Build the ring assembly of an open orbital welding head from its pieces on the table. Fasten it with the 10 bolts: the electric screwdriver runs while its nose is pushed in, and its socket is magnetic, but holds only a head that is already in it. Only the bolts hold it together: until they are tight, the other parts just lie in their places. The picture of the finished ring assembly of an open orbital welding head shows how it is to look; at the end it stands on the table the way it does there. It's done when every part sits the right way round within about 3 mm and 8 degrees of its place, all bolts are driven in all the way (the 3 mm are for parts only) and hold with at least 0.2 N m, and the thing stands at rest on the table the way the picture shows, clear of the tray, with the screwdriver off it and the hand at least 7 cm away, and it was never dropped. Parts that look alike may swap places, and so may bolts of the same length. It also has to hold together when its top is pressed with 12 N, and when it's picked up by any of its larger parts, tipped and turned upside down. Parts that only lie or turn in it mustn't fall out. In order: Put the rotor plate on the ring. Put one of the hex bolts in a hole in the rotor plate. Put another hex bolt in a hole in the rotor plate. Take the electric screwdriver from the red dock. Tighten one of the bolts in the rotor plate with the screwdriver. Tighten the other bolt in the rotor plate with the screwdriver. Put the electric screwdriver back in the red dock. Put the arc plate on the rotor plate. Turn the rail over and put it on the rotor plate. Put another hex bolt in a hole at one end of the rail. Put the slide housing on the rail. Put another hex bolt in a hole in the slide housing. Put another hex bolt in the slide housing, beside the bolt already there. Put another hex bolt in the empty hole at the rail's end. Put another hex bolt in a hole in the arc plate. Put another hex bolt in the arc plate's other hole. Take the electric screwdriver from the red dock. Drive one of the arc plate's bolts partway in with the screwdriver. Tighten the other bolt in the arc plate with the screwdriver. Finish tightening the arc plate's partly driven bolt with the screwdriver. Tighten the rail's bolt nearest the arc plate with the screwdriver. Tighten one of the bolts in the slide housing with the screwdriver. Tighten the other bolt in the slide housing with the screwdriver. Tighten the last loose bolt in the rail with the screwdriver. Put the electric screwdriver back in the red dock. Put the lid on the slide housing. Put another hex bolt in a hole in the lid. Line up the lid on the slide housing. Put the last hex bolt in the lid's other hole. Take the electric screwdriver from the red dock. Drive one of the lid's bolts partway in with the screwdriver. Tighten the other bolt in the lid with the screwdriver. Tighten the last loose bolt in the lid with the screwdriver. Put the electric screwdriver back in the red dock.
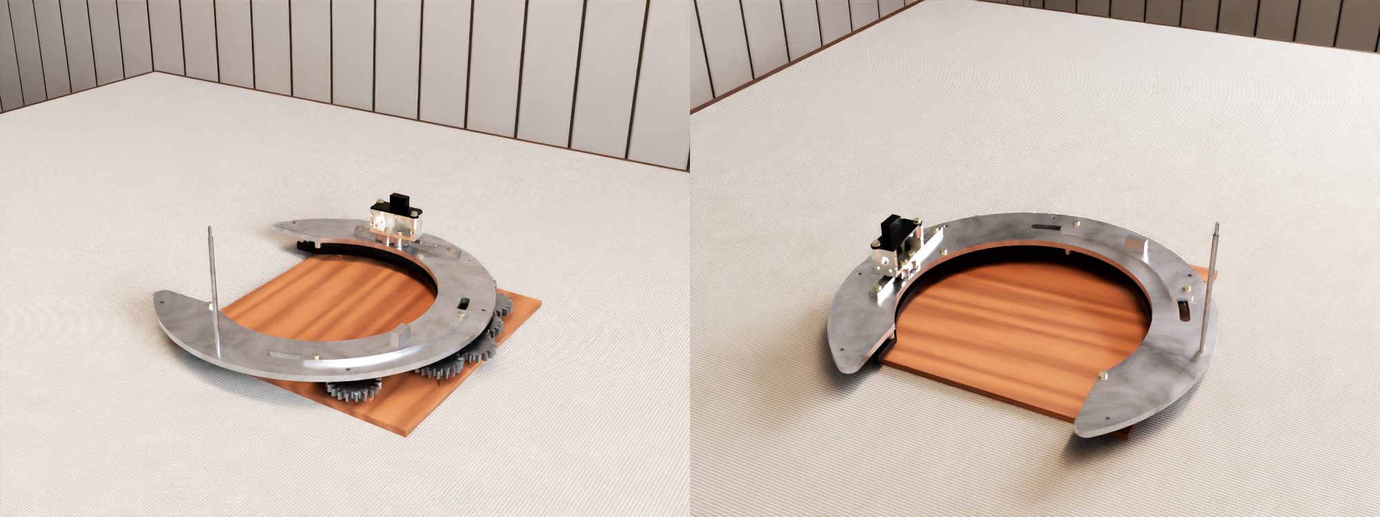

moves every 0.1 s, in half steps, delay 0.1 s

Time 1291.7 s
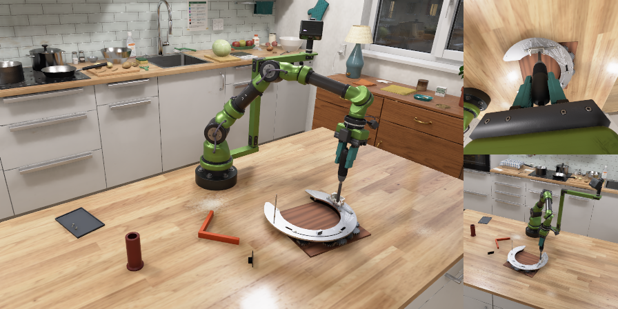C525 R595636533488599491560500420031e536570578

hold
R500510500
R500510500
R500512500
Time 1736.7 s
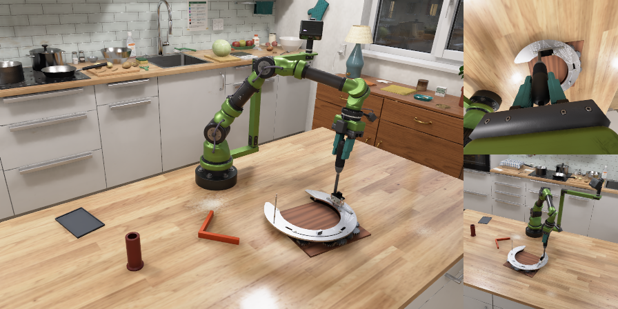C525 R594632541487599492554500416031e531566578

hold
hold
hold
hold
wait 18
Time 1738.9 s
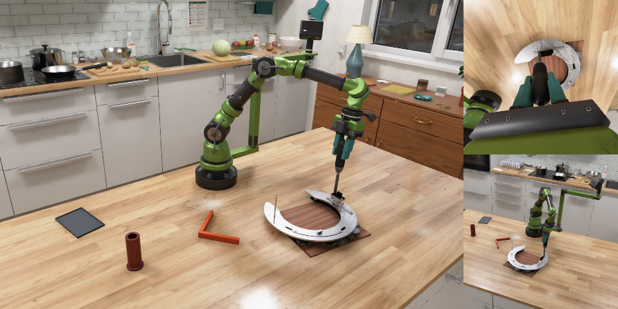C525 R594632541487599492554500416031e531566578

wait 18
R498510500
R498504500
R498496500
R500484500
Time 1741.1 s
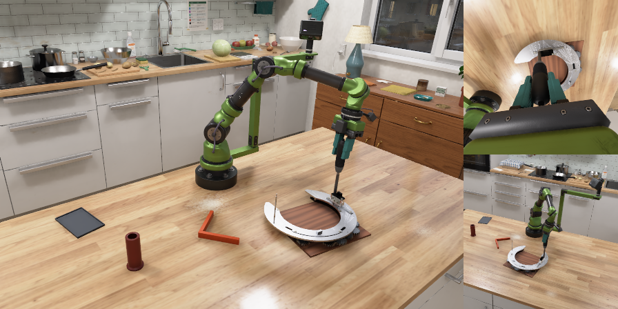C525 R594631541488599492554500416031e531566578

R498470500
R494448498
R489438493500502500500
R477430486
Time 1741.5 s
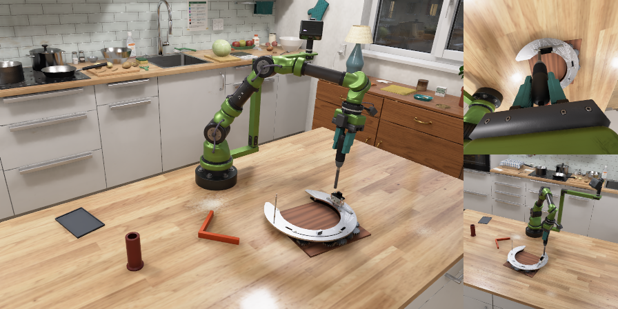C525 R594625541487599492554500416031e530566578

R466430479498502500500
R452438468498504500500
R439448457
R428460450500504500500
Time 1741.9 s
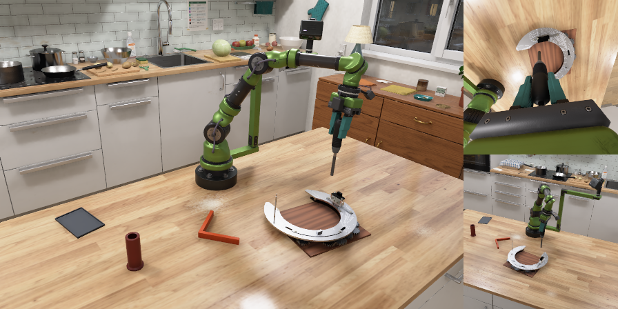C525 R586610536487599492552499415031e525563578

R422470448
R420478446500502502500
R418486447500502502500
R418494445500504500500
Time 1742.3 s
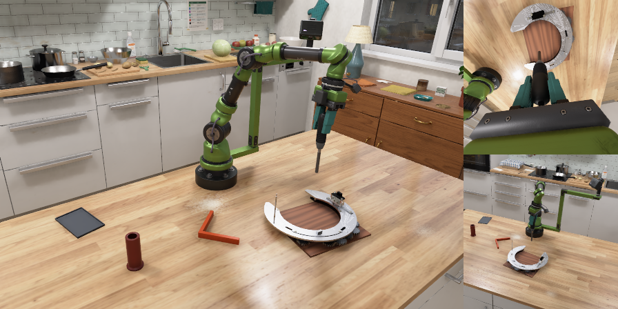C525 R569603525487599492550500413031e515558576

R418498443
R416498443
R416498445500502502500
R416500447
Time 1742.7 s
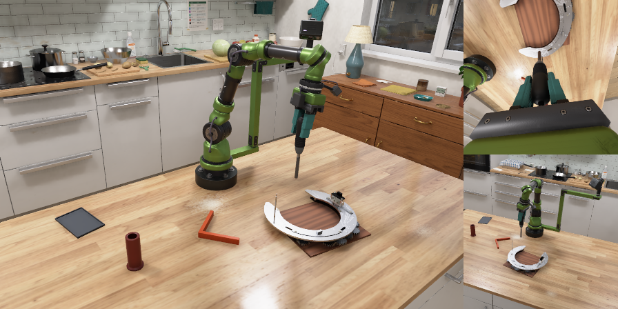C525 R550603513487599493549500413031e507556576

R416500447500502500500
R416500449
R415500453498502500500
R411498453
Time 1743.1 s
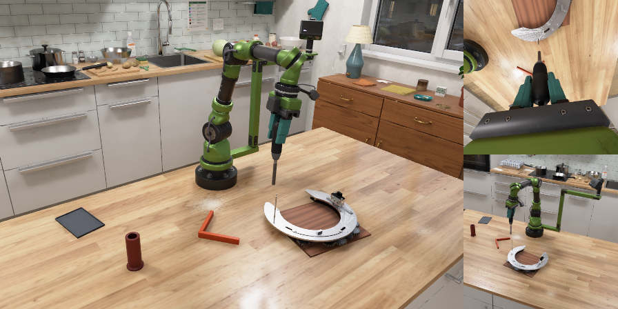C525 R531603501487599493547500412031e503555574

R409496453500502500500
R407496455500504502500
R407496457
R409498459
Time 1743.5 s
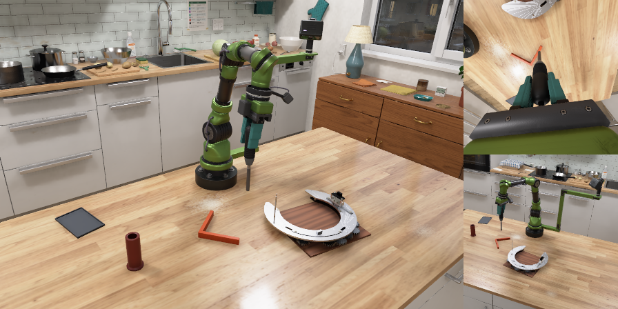C525 R511603491486599493545500411031e501556571

R409498461500502500500
R407498463
R404498465
R406500465498502500500
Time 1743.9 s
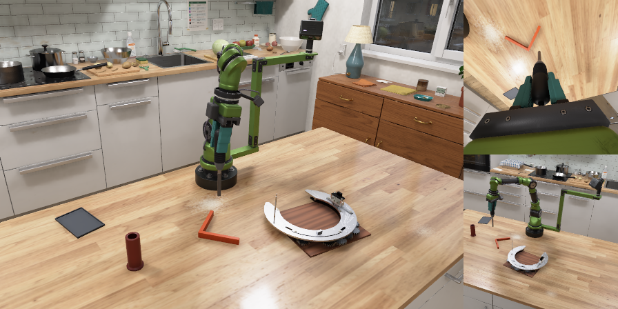C525 R490603483486599494544500410031e499558563

R408502465
R408502465500502502500
R408502465
R408504465500502502500
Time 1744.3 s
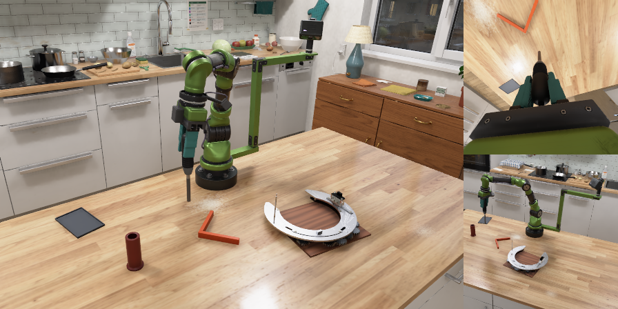C525 R469603475486599494543500410031e495562553

R406508465498504500500
R409516463
R413524463500502500500
R426542466500504502500
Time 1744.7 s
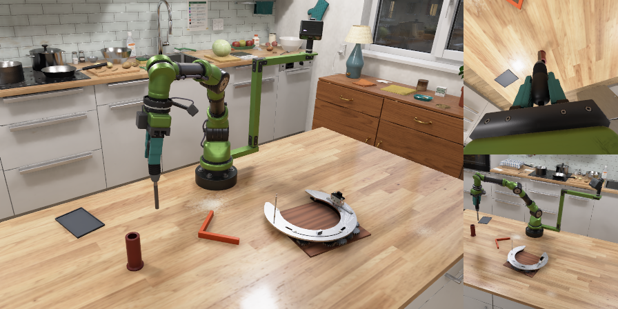C525 R448605467487599494541500409031e485570540

R444558470498504502500
R467564479
R485562491498502500500
R496554496
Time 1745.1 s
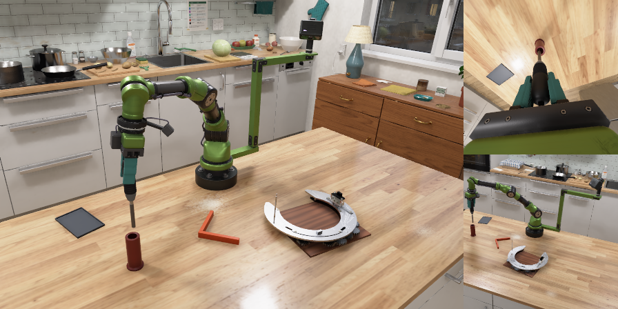C525 R435617461486599494539500408031e478578532

R502544498
R504530500
R502518500
R500508498
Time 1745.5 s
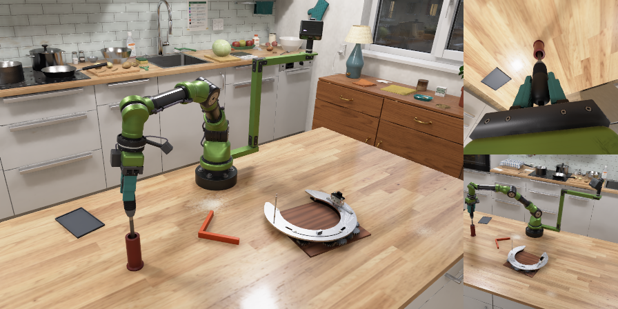C525 R435628461486599493539499408031e480577533

hold
hold
hold
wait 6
R500506502
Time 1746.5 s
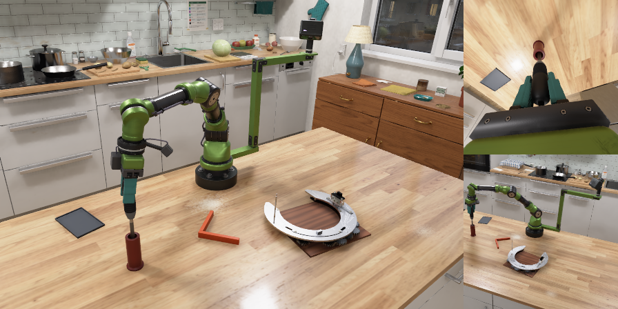C525 R435629461486599493539499408031e480578533

R500516502e508504495
R500528498
R500538498
R498540500
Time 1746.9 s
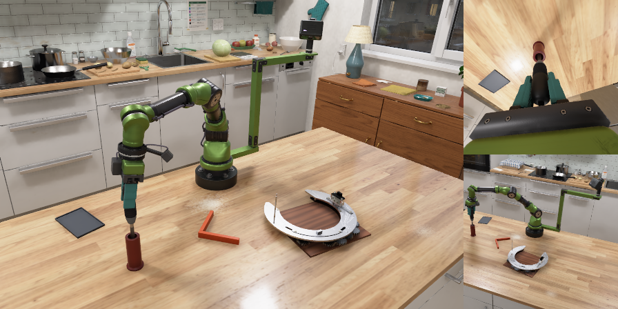C525 R435634461486599493539499408031e481578532

R498538502
R500534502
R502528500
R502522500
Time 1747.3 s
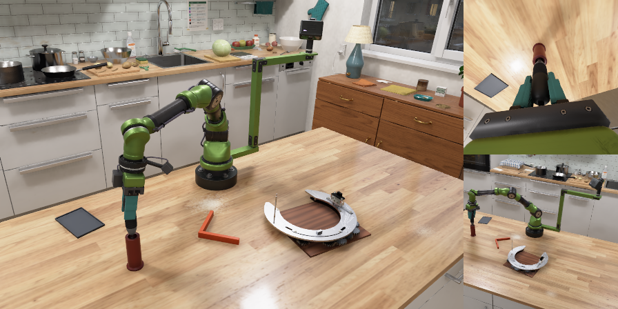C525 R435642461486599493539499408031e482579531

R500518500
R498512500
R500506500
R500502500
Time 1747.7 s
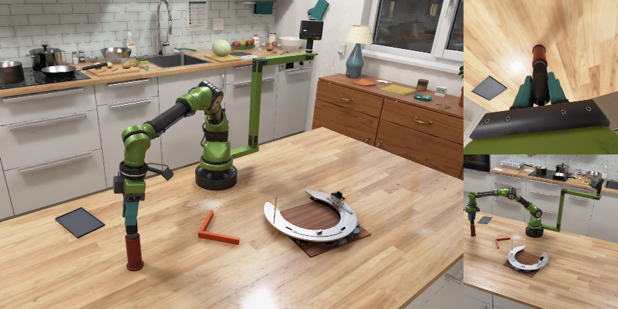C525 R435646461486599493539499408031e483580530

hold
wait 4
R500500500502500500521
hold
R500500500500500500500
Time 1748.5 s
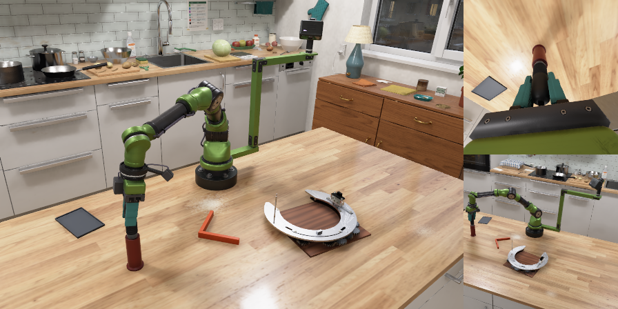C525 R435646461486599494539500408031e483580530

hold
hold
hold
hold
hold
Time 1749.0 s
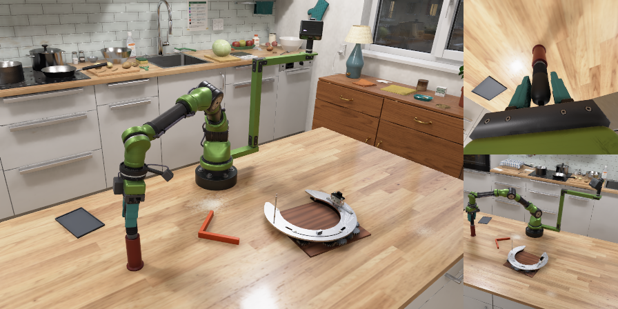C525 R435646461486599494539500408048e483580530

hold
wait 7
R500492500
R502482500
R502466502
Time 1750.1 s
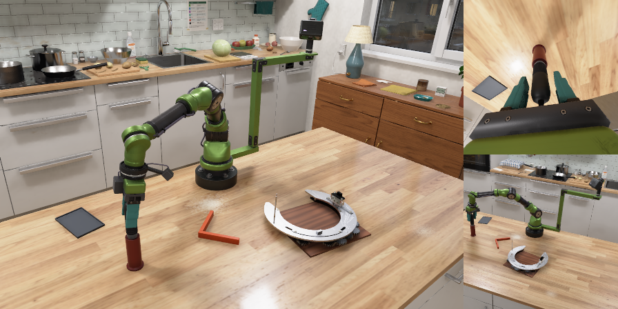C525 R435645461486599494539500408052e483580530

R504448502
R504438502
R504436500
R504442500
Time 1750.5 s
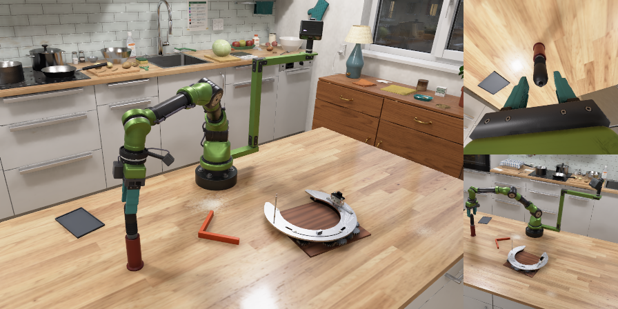C525 R435634461486599494539500408052e482578532

R502454500
R502466500
R502480500
R502490500
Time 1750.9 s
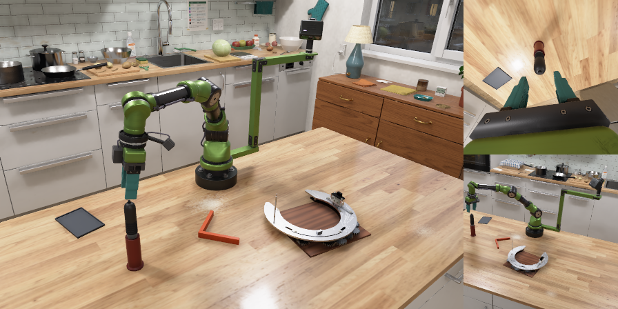C525 R436624461486599494539500408052e481578532

hold
hold
hold
hold
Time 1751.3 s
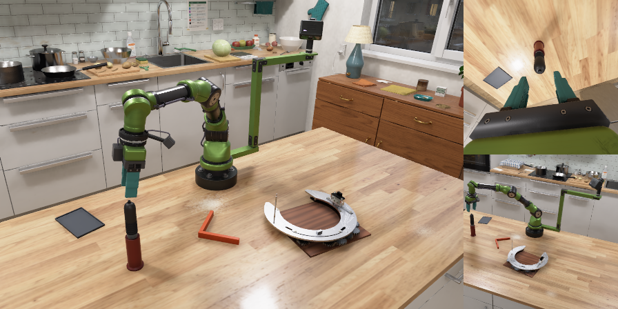C525 R436623461486599494539500408052e481578532

hold
hold
hold
hold
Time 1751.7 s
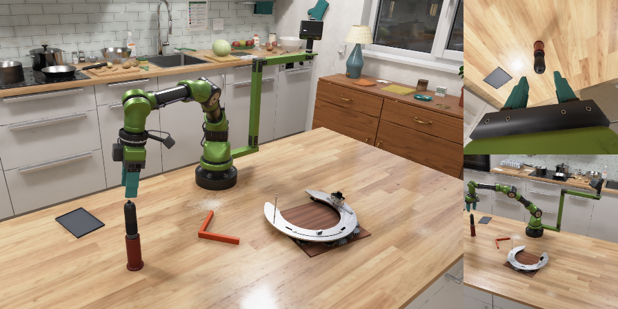C525 R436623461486599494539500408052e481578532

hold
hold
hold
hold
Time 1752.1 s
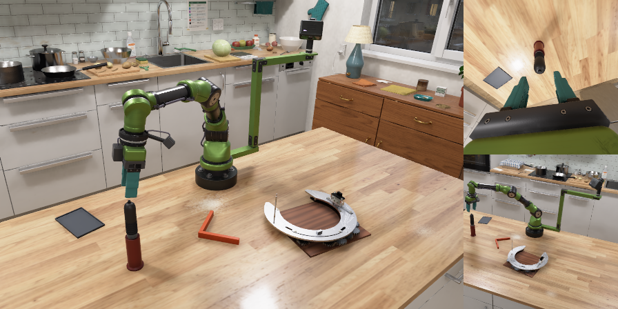C525 R436623461486599494539500408052e481578532

done
